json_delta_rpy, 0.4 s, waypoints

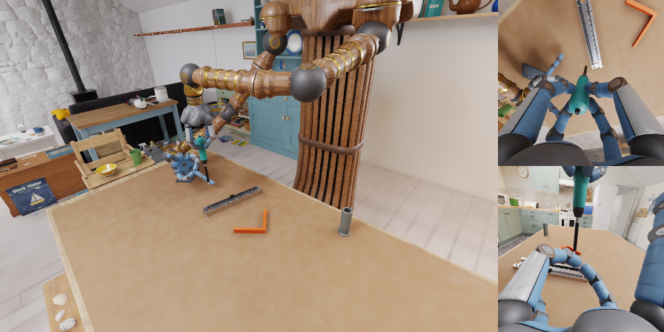R 671 -274 161, 9 100 4, 78 -5 -63, 3, tips 0 -11 163, 146 0 157, 0 12 163, -143 0 160. L 663 -175 329, -3 -11 -99, -27 96 -10, 29, tips 0 22 177, 24 -4 179, -3 -26 180, -24 1 175. Base. Camera 1161 658 737, -59 -65 -49, -71 70 -7

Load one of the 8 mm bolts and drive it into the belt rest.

{"right": {"position": {"x": 13.3, "y": -3.0, "z": -8.2}, "rotation": {"roll": -1.5, "pitch": 6.2, "yaw": 0.0}, "thumb": {"thumb_x": 0.0, "thumb_y": 0.3, "thumb_z": 0.1}, "index": {"index_x": -0.4, "index_y": 0.0, "index_z": 0.2}, "middle": {"middle_x": 0.0, "middle_y": -0.7, "middle_z": 0.0}, "ring": {"ring_x": -3.1, "ring_y": 0.0, "ring_z": -3.0}}, "left": {"position": {"x": 26.8, "y": 13.8, "z": -52.0}, "rotation": {"roll": -0.3, "pitch": -0.3, "yaw": -4.5}, "grip": 0.07, "thumb": {"thumb_x": 0.0, "thumb_y": -27.0, "thumb_z": -17.1}, "index": {"index_x": -41.0, "index_y": 1.8, "index_z": -30.0}, "middle": {"middle_x": -0.9, "middle_y": 41.9, "middle_z": -28.9}, "ring": {"ring_x": 45.0, "ring_y": -0.7, "ring_z": -37.6}}}
